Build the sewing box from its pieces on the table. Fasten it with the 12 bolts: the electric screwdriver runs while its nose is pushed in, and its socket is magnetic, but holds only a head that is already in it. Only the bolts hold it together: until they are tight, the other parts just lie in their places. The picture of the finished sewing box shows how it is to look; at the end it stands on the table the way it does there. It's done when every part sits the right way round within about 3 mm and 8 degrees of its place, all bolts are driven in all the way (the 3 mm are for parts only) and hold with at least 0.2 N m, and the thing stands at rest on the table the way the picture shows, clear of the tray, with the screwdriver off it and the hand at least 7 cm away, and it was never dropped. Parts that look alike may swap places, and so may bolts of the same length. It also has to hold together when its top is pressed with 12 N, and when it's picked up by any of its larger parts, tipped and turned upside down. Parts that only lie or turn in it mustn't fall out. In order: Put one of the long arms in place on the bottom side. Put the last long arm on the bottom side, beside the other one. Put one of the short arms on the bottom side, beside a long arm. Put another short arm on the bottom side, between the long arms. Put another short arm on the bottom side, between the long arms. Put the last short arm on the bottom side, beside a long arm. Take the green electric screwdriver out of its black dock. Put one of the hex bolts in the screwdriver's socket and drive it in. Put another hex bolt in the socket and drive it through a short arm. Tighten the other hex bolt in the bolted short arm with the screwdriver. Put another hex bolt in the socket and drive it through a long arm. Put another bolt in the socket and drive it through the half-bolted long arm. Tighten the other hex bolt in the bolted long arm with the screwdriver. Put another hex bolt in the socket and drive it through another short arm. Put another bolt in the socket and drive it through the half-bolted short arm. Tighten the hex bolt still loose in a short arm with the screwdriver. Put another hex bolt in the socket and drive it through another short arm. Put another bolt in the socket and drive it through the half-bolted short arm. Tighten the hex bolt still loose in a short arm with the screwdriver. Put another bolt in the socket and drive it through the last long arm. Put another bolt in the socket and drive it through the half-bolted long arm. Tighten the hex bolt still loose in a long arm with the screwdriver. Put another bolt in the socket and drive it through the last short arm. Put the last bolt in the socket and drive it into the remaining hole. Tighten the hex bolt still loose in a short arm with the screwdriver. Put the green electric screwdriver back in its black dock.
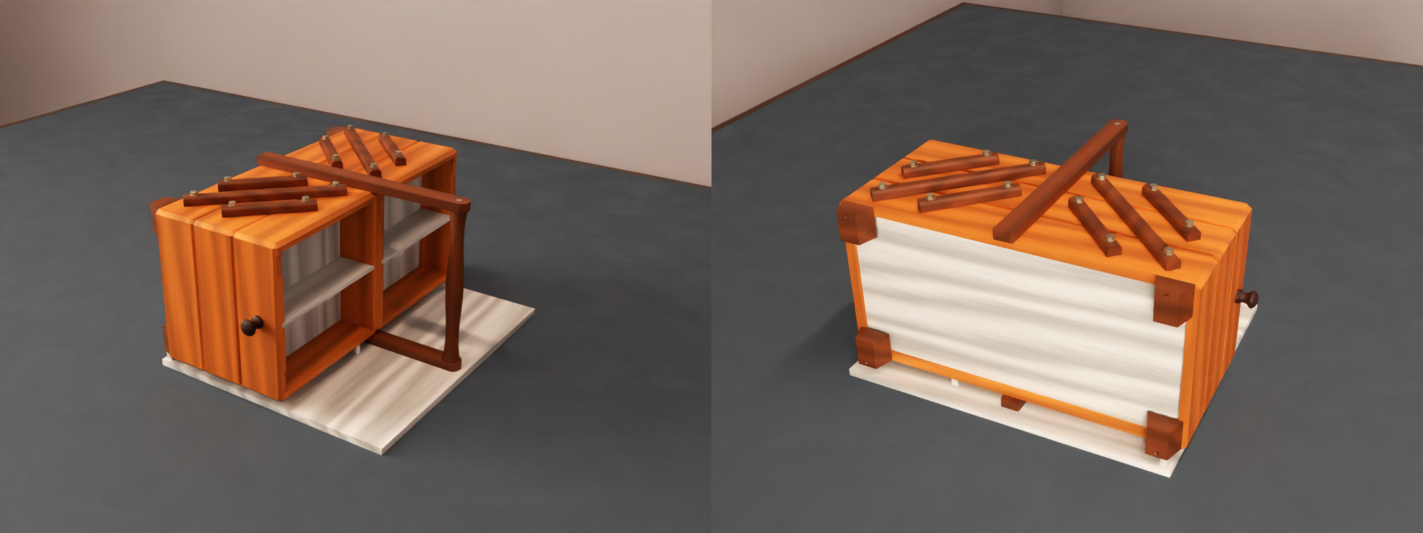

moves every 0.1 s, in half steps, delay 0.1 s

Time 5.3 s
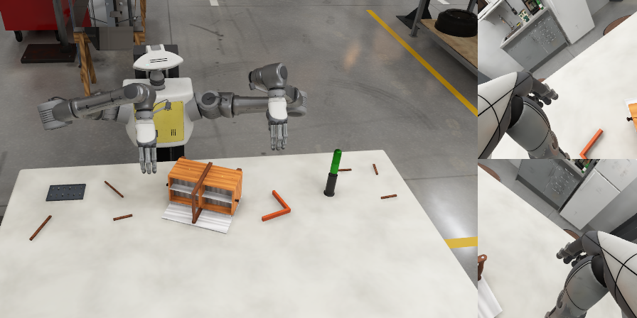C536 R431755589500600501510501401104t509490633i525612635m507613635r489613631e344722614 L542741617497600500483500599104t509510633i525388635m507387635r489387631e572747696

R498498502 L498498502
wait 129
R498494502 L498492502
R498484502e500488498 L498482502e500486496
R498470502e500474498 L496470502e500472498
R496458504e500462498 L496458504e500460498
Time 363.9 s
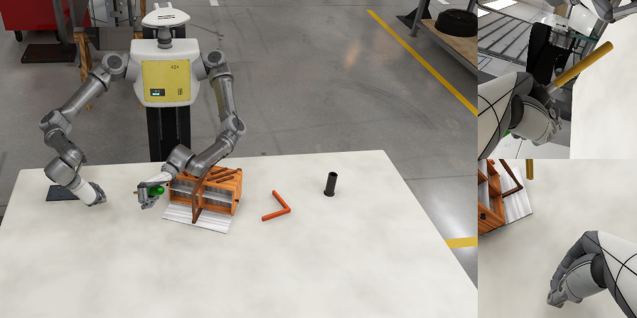C536 R373810605503570572564554445000t519545623i520556624m507547575r489544567e321764661 L433784554495574433586538535000t522436615i521459573m506460574r490464568e504766667

R452518531474442494500
R450520531474442492500 Lr499489491
R450518533477442488500
R450518535479442485500
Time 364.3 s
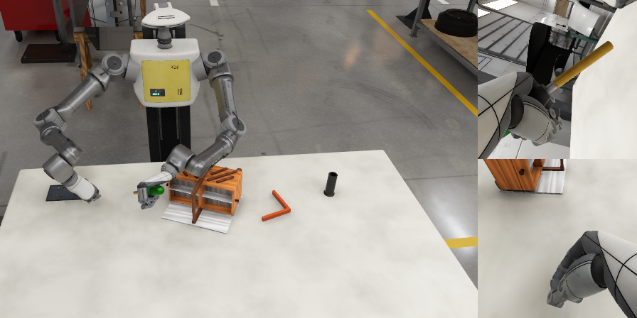C536 R361815609480583552586540469000t519545623i520557624m507547575r489544567e313766667 L433784554495574433586538535000t522436615i521459573m506460574r490464568e504766667

R446518535481444483500 Lm500491488
R442520534483444481500
R442522532485442479500 Lr498490491
R442520530487442479500
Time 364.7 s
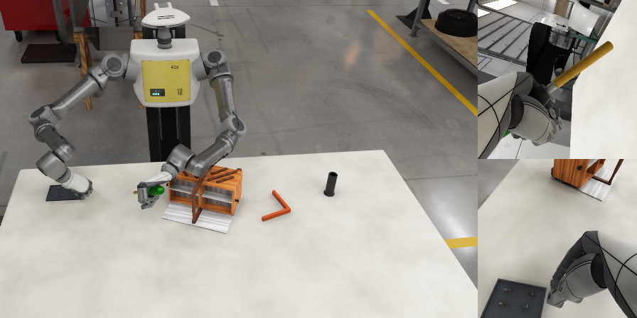C536 R351820614475591532597526500000t519546623i520556624m507547575r489544567e305767675 L433784554495574433586538535000t522436615i521459573m506460574r490464568e504766667

R446522529489444479500e481496521
R450524527491448477500e481482513
R463526522495462482500 Li501493486
R477526513499478490500
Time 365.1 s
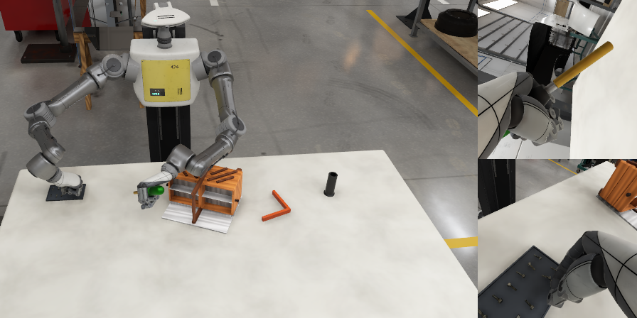C536 R340826619483597515591510539000t519546623i520557624m507547575r489544567e300766680 L433784554495574433586538535000t522436615i521459573m506460573r490464567e504766667

R490520505500488496500 Lr499489491
R498510504500496500500t501503499
Ri500499500
hold
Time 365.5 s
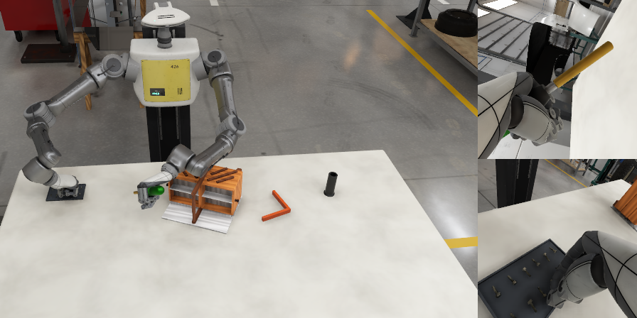C536 R338829619484598514589509544000t519545623i520556622m507547575r489544567e300767680 L434784554495574433586538535000t522437615i522459573m506460573r490464567e504766667

hold
hold
Li501492487
Rt501502499 Lm499491488
Rt500501500
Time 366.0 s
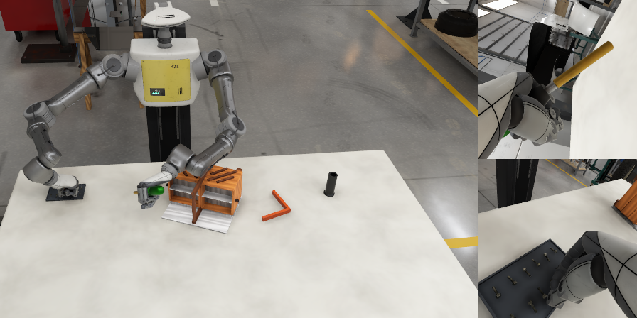C536 R338829619484598514589509544000t519545623i520556622m507547575r489544567e300767680 L433784554495574433586538535000t522436615i522459573m506460573r490464567e504766667

Rt500499500i500501500 Lr500489491
Rt500499500
Rt500498500i500502500
Ri500503501 Lm500491488
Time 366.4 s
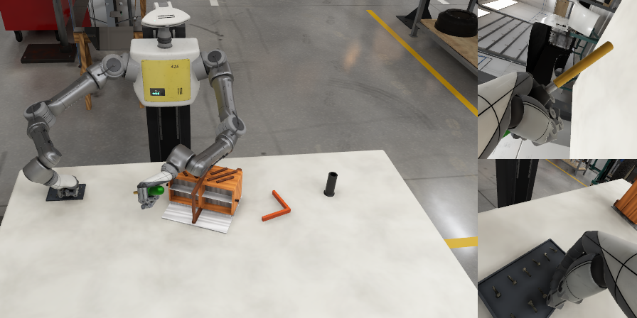C536 R338829619484598514589509544000t518543623i520555621m507547575r489544567e300767680 L433784554495574433586538535000t522436615i522459573m505460573r490464567e504766667

Rt500497500i499506502 Li500492487
Ri498507502
Ri498508502
Rt500499500 Lr499489491
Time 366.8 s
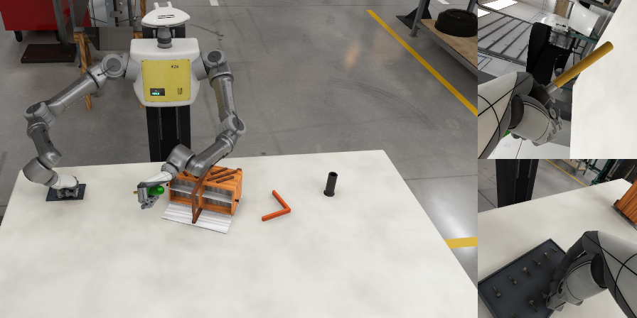C536 R338829620484598514589509544000t518541623i520559621m507547575r489544567e300767680 L433784554495574433586538535000t522436615i521459573m506460574r490464567e504766667

Rt500498500i500501501m500500502r500500501 Lm501492488
Rt500499500i500498501r500499503
Rt500500499m500499503r500499503
Rm500500502r500500503
